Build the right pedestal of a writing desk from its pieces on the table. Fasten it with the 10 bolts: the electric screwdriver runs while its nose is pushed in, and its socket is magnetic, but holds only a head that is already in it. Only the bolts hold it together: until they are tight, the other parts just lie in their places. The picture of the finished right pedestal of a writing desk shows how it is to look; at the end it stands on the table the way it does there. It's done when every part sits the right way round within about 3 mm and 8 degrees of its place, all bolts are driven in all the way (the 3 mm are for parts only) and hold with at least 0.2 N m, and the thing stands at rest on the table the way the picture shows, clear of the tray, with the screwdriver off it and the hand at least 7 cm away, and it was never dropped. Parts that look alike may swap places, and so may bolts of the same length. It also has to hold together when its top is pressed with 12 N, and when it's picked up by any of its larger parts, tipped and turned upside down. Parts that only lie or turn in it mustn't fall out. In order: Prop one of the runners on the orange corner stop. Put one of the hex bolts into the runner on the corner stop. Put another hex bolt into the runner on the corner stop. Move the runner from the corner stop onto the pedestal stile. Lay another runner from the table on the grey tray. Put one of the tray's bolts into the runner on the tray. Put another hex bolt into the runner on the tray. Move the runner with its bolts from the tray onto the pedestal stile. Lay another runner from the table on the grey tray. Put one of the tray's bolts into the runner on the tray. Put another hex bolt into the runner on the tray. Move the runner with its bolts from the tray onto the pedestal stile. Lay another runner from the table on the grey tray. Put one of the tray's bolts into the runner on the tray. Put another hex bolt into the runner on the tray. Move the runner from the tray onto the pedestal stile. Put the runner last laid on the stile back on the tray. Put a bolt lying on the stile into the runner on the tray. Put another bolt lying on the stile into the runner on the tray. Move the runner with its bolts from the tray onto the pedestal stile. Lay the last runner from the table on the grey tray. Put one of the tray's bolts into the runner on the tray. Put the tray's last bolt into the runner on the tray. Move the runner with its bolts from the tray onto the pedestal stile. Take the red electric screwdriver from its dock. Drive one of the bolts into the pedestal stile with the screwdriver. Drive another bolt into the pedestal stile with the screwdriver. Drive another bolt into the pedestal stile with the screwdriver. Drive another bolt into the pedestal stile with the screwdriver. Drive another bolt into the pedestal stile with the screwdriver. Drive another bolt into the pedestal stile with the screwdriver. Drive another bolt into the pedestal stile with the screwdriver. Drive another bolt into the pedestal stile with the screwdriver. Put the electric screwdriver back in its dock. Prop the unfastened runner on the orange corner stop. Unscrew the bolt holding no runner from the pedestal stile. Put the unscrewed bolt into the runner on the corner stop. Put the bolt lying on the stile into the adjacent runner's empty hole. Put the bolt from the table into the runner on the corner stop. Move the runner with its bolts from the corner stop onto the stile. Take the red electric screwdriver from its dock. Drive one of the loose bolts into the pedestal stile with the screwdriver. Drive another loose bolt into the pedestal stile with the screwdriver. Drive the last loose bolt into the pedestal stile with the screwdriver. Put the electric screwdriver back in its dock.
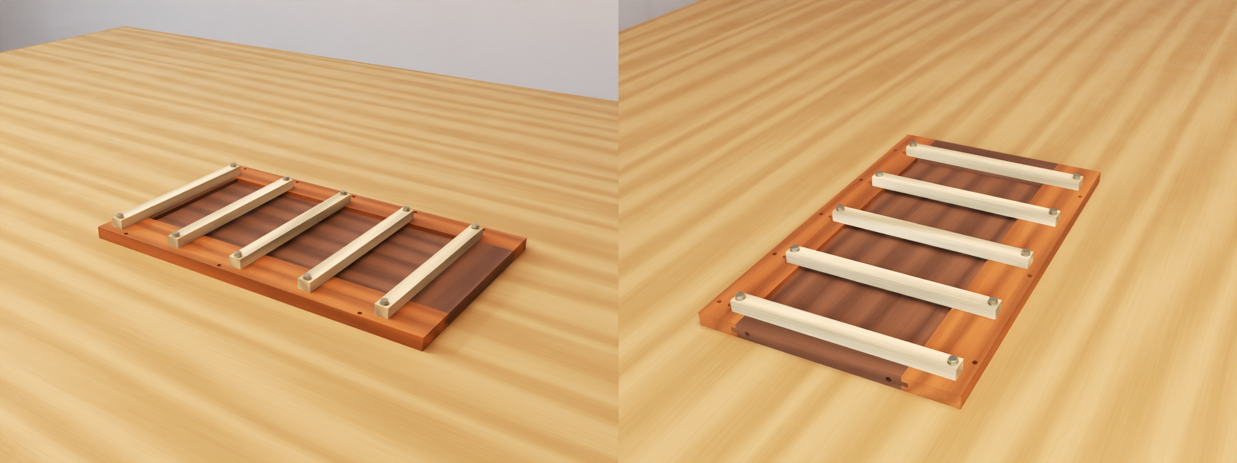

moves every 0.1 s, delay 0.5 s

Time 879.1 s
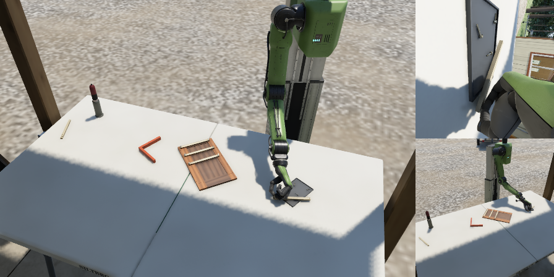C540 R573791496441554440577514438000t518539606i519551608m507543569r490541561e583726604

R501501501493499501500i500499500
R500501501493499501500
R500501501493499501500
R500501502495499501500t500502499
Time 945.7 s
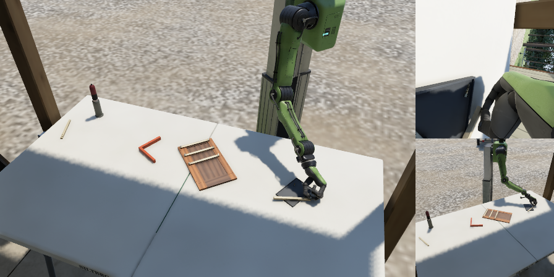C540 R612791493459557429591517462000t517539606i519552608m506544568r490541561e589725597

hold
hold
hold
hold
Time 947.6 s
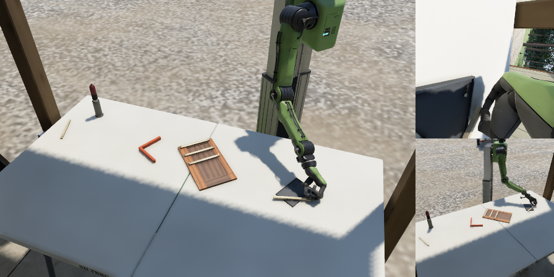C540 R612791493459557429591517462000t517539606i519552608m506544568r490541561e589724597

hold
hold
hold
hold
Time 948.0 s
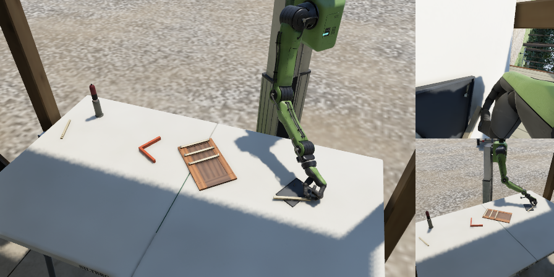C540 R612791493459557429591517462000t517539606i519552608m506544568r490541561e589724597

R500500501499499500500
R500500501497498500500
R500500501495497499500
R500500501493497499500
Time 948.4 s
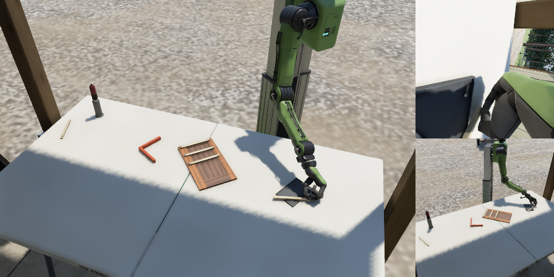C540 R612791493459557429591517462000t517539606i519552608m506544568r490541561e589724597

R500501501493497499500
R500501501493497499500
R500500501493497499500
R500500501493497499500
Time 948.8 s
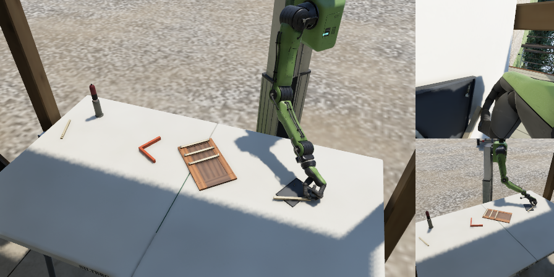C540 R612791493461555426592516463000t517539606i519552608m506544568r490541561e589725598

R500500501493497499500
R500500501493497498500
R499501502493498498500
R500500501494498499500
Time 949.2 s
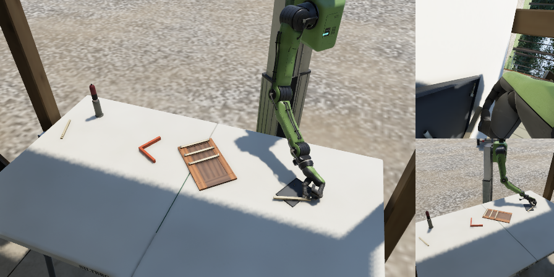C540 R612791493466546418594510467000t517539606i519552608m506544568r490541561e588725599

R500500501496499499500
hold
hold
hold
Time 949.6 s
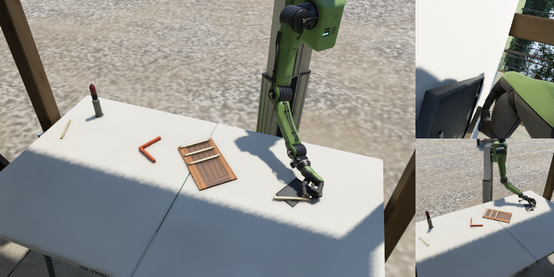C540 R612791494470538412595504470000t517539606i519552608m506544568r490541561e588725599

hold
hold
hold
hold
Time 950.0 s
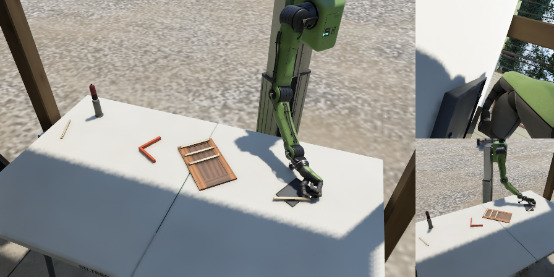C540 R612791494472535411596502471000t517539606i519552608m506544568r490541561e588725599

hold
hold
hold
hold
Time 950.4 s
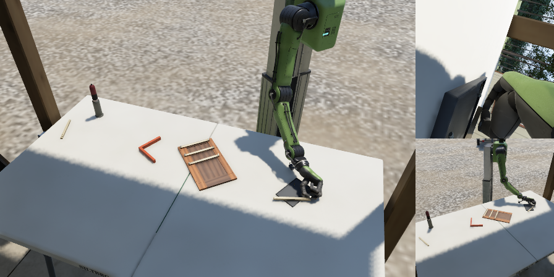C540 R612791494472535411596502471000t517539606i519552608m506544568r490541561e588725599

hold
hold
hold
hold
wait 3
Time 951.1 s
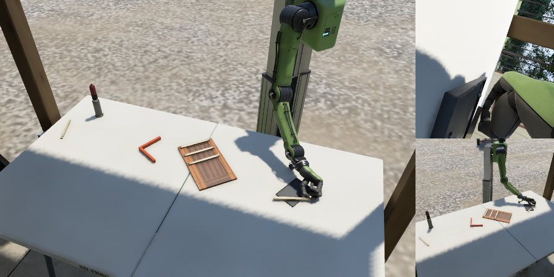C540 R612791494472535411596502471000t517539606i519552608m506544568r490541561e588725599

hold
hold
hold
hold
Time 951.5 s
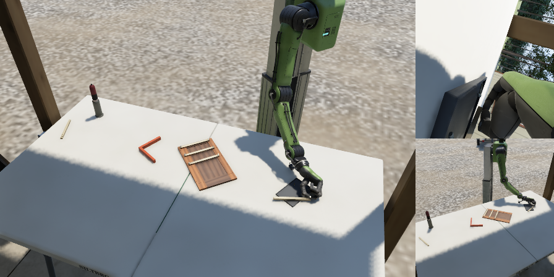C540 R612791494472535411596502471000t517539606i519552608m506544568r490541561e588725599

hold
Rt500501499i500498499
Ri500499500
Rt500499500i500501500
Rt500498500i500503500
Rt500497500
Rt500499500
hold
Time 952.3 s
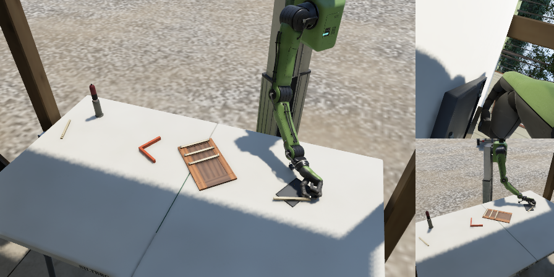C540 R612791494472535411596502471000t517539606i519552608m506544568r490541561e588725599

Rt500501500
hold
Ri499502500m500500502r500499502
R500499501r500499503
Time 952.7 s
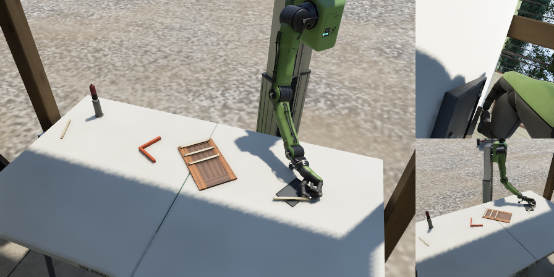C540 R612791494472535411596502471000t517537606i519555608m506544568r490541561e588725599

Rm500500502r500499503
Rt501498500i500502500m500500502r500500503
R500499501t500498500m500500502
Rt500496501i499503500m500500502
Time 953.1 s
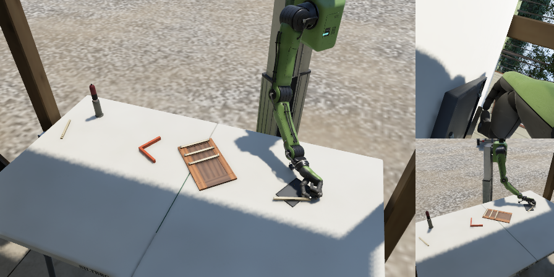C540 R612791494472535411596502471000t517538606i519555608m506544569r490541561e588725599

Ri500503500m500500502r500500501
R500498501500500500500t500498500i500502500m500500502
R500495503
R499492505500499500500
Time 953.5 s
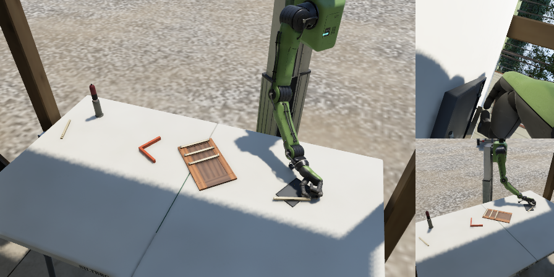C540 R612790494472536411596502471000t518536606i518558608m506544572r490540565e588725600

R499486507
R499483507500499500500
R500488504
hold
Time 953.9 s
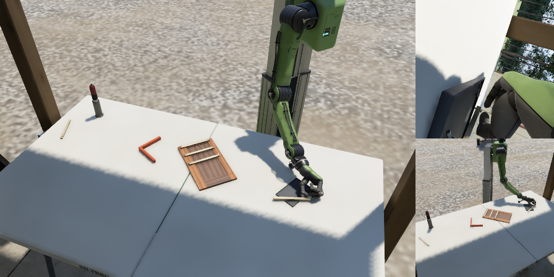C540 R612790495472536411596502471004t517534607i518561608m506544574r490540566e587725600

R500500500
hold
hold
hold
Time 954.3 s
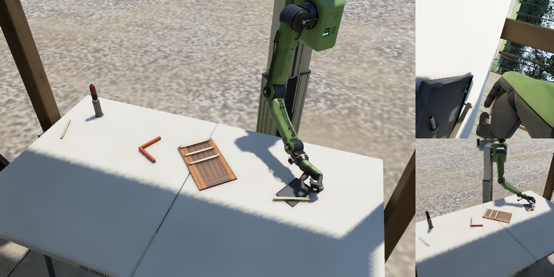C540 R612784497473536410596502472004t517534606i518561608m506544574r490540566e582726607

hold
hold
hold
hold
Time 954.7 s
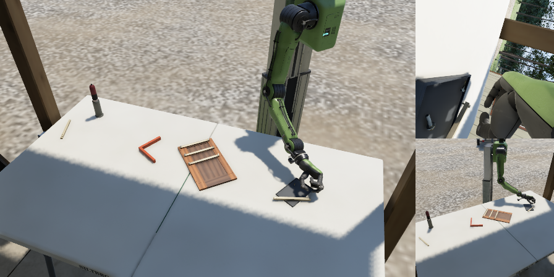C540 R612784497473536410596502472004t517534606i518561608m506544574r490540566e582726607

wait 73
Rt500499500i499501500
R504497497500501499500
R508494494501501496500t500498500
R514489489501502493500i500501499
R520484485501503490500t500498500
R522482483501503489500i500501500
R522483484501503489500
R518487487501502491500
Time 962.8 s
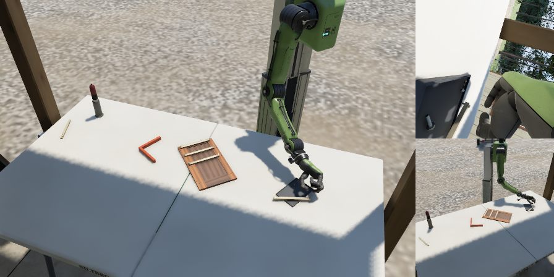C540 R613783497473536411596501472005t517533606i518561608m506544574r490540566e582726606

R514490491501501493500
R508494496500501496500
hold
R500500500500500500500
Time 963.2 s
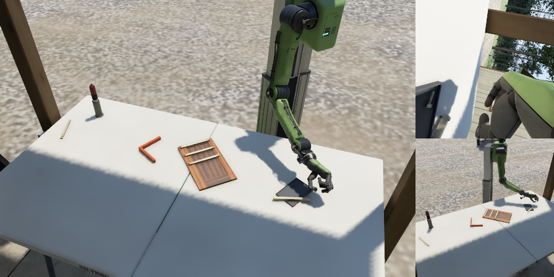C540 R620777491475541412594489468007t517531606i518562607m506544574r490540566e586726603

hold
hold
B500500499
R497500500 B502500491
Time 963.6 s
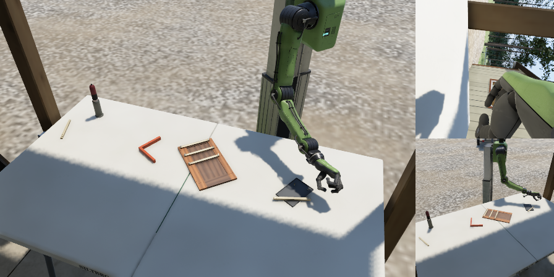C540 R626773487478544413592480466007t517531606i518563608m506544574r490540566e590725599

R486500500501501500500 B507500476
R472500500501502499500 B511500459
R463501500501503499500 B515499446
R463501502502503499500 B517499437
R470501503 B518499433
R481500503501501500500 B518499433
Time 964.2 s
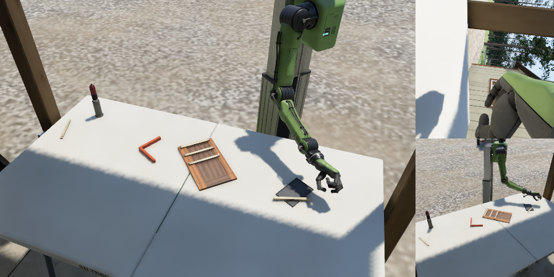C540 R625773487477544414591480465007t517531606i518563608m506544574r490540566e590725599

R492500502 B517499438
R504499498 B514499448
R516499493499499501500 B510499462
R527499489498498501500 B506500479
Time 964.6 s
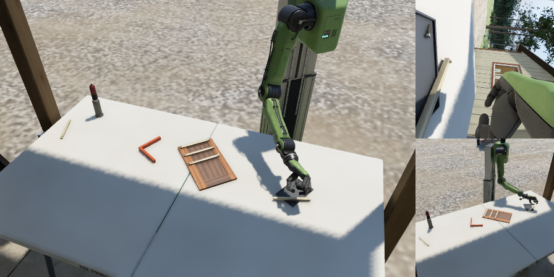C540 R581773486459547422581480446007t517531606i518563608m506544574r490540566e570724604

R535499486498497501500
R536499486499497501500
R527499490499498501500
R515500496
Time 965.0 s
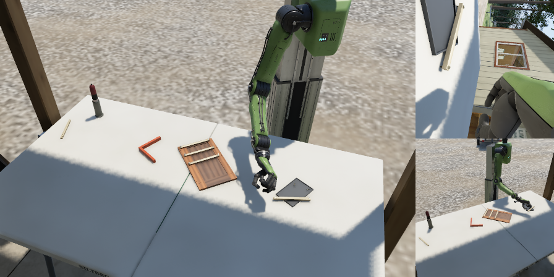C540 R552773491446548431570480432007t517531606i518563608m506544574r490540566e564724608

R506500499
hold
R501500500500500500500
hold
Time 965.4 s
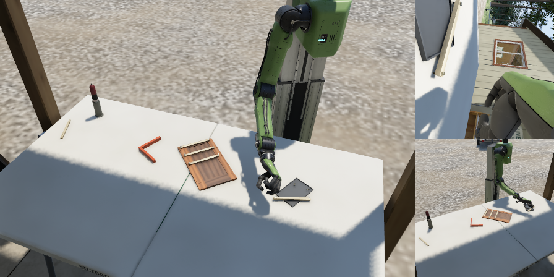C540 R563773486446545429572480433007t517531606i518563608m506544574r490540566e573725604

hold
hold
hold
hold
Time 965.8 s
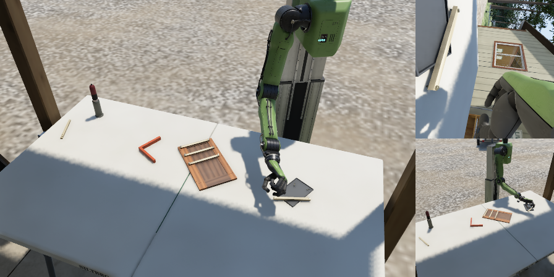C540 R565773486447545428572479434007t517531606i518563608m506544574r490540566e574725603

R501500500500500499500
R503500501501501496500
R506500502502502493500
R509500503503503490500
R511500503504504487500
R512499503505505485500
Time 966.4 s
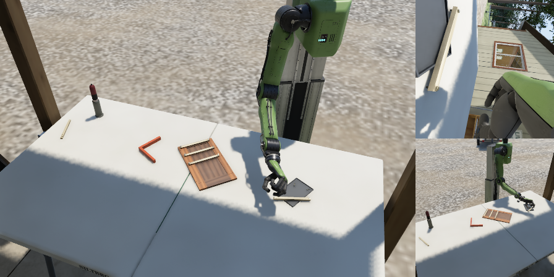C540 R566773486447545428572479434007t517531606i518563608m506544574r490540566e574725603

R513499504506506484500
R513499504506506485500
R513499504506506485500
R513500504507507485500
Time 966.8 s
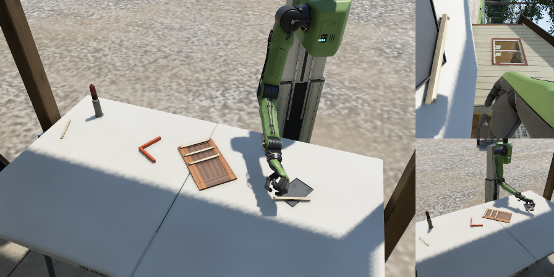C540 R569773487452555432566472430007t517531606i518563608m506544574r490540566e575726605

R512501504507507486500
R511500503507507486500
R512500503508508486500
R512500503508508487500
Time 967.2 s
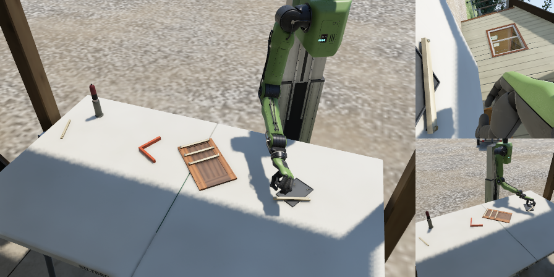C540 R575774489461572442551465422007t517531606i518563608m506544574r490540566e577726606

R512500503509508488500
R512502504509508488500
R512503504509509488500
R510505503510509489500
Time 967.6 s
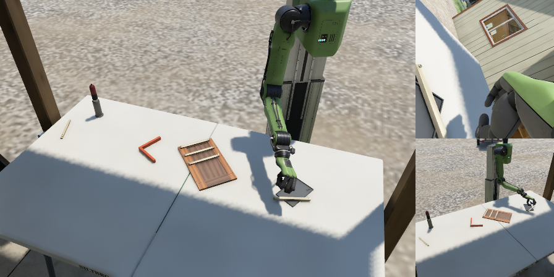C540 R580774491472585455534465413007t517531606i518563608m506544574r490540566e579727605

R510507502511509490500
R511510503512509490500
R510514503511509491500
R507519503511508493500
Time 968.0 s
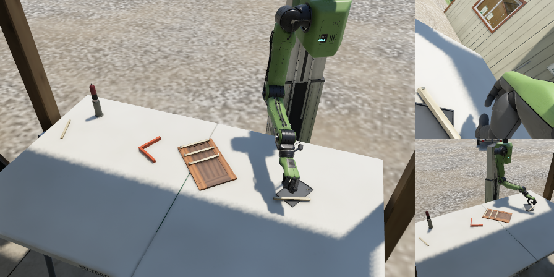C540 R586776493484594470517473405007t517531606i518563608m506544574r490540566e582726603

R505520502509506495500
R503519501505503498500
R501515500503501499500
R500507500501500500500
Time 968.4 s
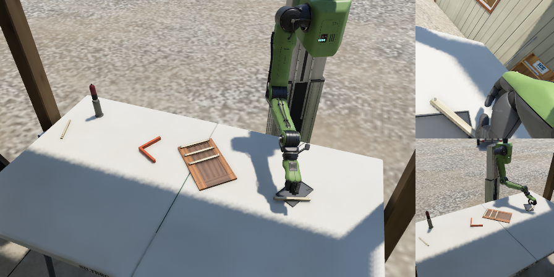C540 R590781495495599488500488401007t517531606i518563608m506544574r490540566e585725597

hold
hold
hold
hold
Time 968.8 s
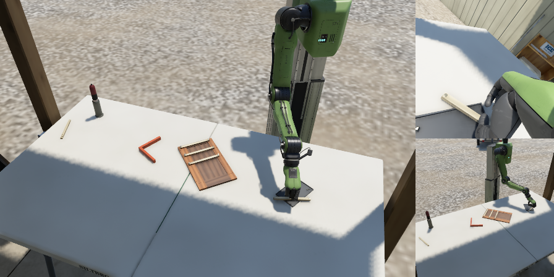C540 R592789496499600498494498400007t517531606i518563608m506544574r490540566e587723593

hold
hold
hold
hold
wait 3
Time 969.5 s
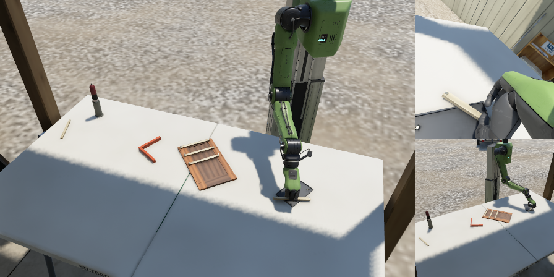C540 R592789496499600498494498400007t517531606i518563608m506544574r490540566e587723592

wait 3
R501506500
R501512500
R501513500
R501511500500500500500
R501506500
hold
hold
R500500500
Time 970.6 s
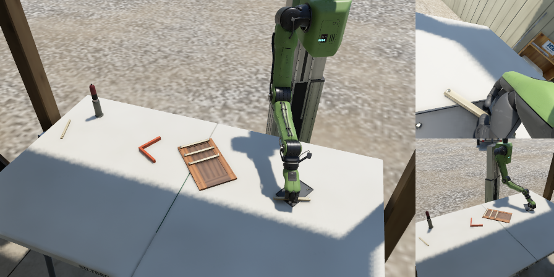C540 R592793496499600498494498400007t517531606i518563608m506544574r490540566e587723591

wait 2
R500501500
R499502500
R499502500
R500502500
R500502499
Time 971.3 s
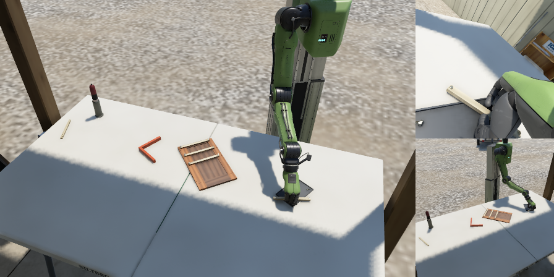C540 R592795496500600498494498400007t517531606i518563608m506544574r490540566e587722591

hold
hold
hold
hold
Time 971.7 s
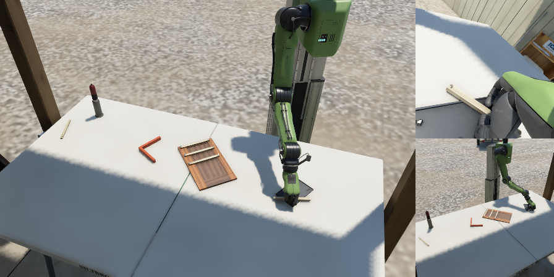C540 R592796496500600498494498400007t517531606i518563608m506544574r490540566e587722590

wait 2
Rt500505500i500495500
hold
Ri500495500
Ri501495500
Rt500499499i500498498
Rt501501498i501497497m500500497r500500497
hold
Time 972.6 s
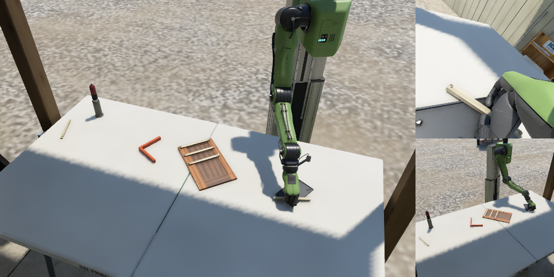C540 R592796496500600498494498400004t517533606i518560608m506544574r490540566e587722590

Rt501504499i501497499m500500497r500500497
Rt500503499m500500497r500500497
Rm500500497
Rt500503499i500496499m500500497r500500497
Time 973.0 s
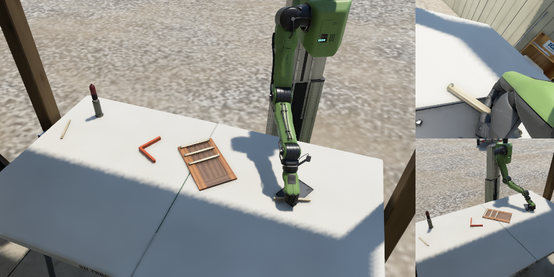C540 R592796496500600498494498400002t517534606i518557608m506544574r490540566e587722590

Rm500500497r500501497
Rm500500497
Rm500500497r500501498
R501498500r500501499
